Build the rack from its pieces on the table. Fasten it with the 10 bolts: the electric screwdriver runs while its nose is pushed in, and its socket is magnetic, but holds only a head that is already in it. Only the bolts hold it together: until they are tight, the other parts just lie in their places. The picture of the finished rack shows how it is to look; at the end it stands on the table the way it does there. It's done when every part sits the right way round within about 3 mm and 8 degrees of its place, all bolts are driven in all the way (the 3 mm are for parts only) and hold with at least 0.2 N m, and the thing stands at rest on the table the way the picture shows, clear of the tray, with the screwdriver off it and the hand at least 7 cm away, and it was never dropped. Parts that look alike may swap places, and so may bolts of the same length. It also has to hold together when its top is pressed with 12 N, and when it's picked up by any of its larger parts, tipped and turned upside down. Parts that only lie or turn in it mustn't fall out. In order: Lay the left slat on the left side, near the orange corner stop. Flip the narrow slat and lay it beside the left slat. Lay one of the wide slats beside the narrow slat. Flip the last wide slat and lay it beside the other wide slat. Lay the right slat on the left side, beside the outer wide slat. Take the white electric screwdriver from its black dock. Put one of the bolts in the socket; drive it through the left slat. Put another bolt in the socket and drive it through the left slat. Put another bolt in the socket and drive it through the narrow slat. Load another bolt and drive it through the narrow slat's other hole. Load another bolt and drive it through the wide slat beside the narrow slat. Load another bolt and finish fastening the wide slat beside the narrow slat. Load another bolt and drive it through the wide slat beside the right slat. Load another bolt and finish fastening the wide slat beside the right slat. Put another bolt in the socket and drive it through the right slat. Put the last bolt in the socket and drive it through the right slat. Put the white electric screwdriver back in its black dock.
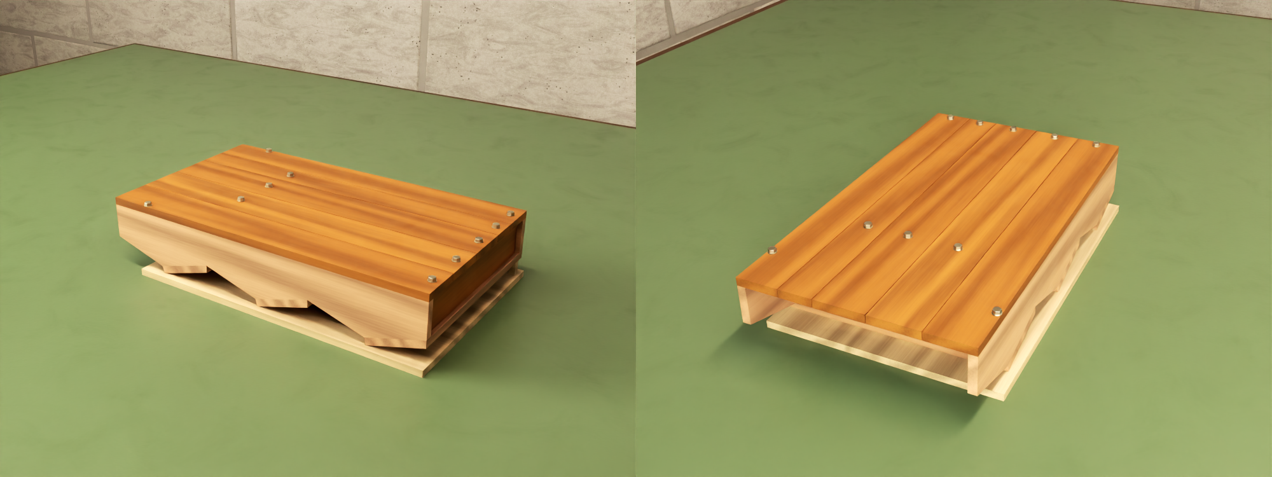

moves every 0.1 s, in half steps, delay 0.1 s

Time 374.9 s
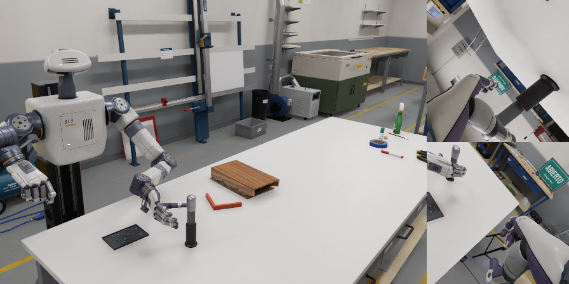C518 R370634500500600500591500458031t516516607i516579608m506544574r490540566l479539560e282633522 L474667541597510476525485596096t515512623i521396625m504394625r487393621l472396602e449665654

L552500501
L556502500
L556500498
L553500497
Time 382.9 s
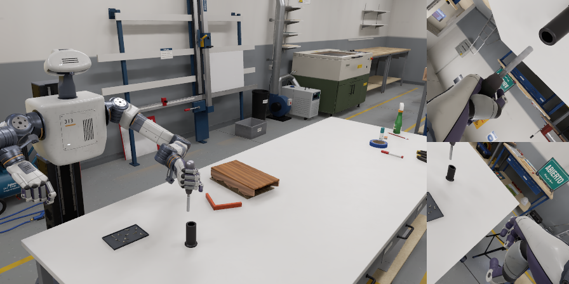C518 R370634499500600500591500458031t516516607i516579608m506544574r490540566l479539560e282633522 L496636544595509471531484594000t535436603i520463568m505464569r491470568l479472566e466644657

L440432567504526499500
L439428570504528499500l498487482
L442430567504526499500m500493488
L450436558504524499500
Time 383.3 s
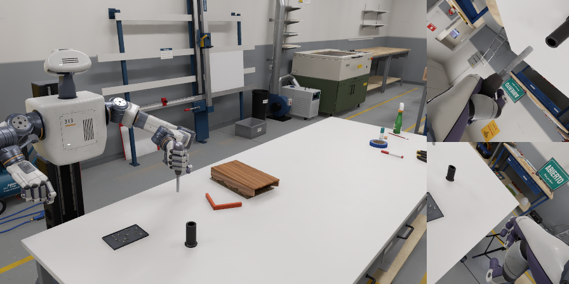C518 R370634500500600500591500458031t516516607i516579608m506544574r490540566l479539560e282633522 L484623556589509455546482587000t535436603i520463568m506464569r491470568l479472566e471637672

L458448548504520499500
L470462534502514499500e509462539
L481476520502508499500
L492490509i500493489
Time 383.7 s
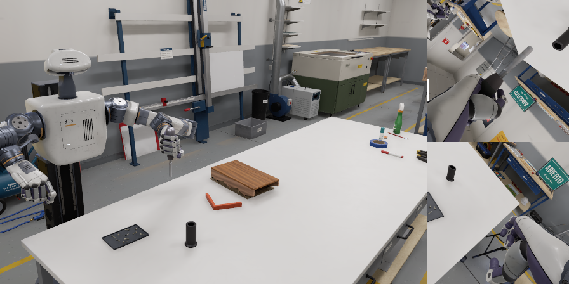C518 R370634500500600500591500458031t516516607i516579608m506544574r490540566l479539560e282633522 L476613564583508444556480580000t535436603i520463568m506464569r491470568l479472566e474629682

hold
hold
L500498500
Lm499493488
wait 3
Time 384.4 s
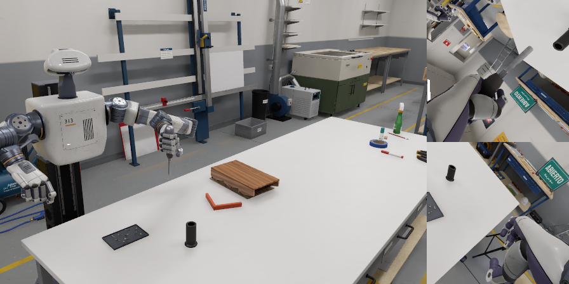C518 R370634500500600500591500458031t516516607i516579608m506544574r490540566l479539560e282633522 L476613565582508444556479580000t535436603i520462568m505464569r491470568l479472566e474627683

B500502503
B500508515
B500518532
B500527549
B501535560
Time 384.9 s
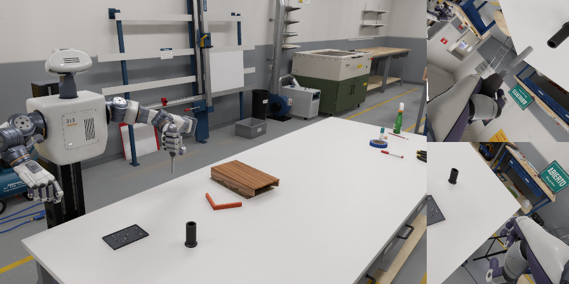C518 R377634502501600500592500462031t516516607i516579608m506544574r490540566l479539560e290633522 L481613572585508448553479582000t535436603i520462568m505464569r491470568l479472566e475627691

B503539568
B505539569
B506536565
B506530555
